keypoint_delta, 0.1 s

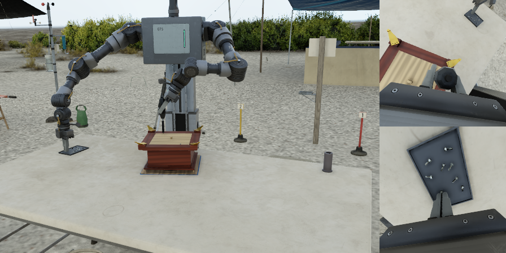R -727 680 2103, 0 100 -1, 80 0 -60, 2. L -163 430 1965, -58 82 -5, -9 0 100, 31. Base. Camera 698, -1 26 97, 100 2 0

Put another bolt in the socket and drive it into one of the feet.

R510480497509501486505500496 L500504501502500469497500531
